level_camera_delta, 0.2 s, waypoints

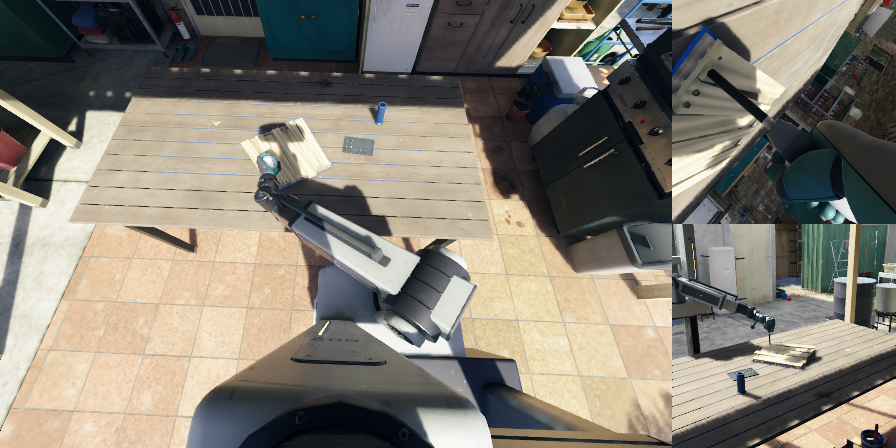R -225 733 575, 49 15 86, -87 16 47, 0, tips 36 65 102, 19 32 73, 5 28 74, -9 26 69, -20 27 69. Base. Camera 884, 0 93 37, 100 0 0

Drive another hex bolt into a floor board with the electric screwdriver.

R508505510498500504500t498504498i500498496m501500498r500503483l502500483 B500500499
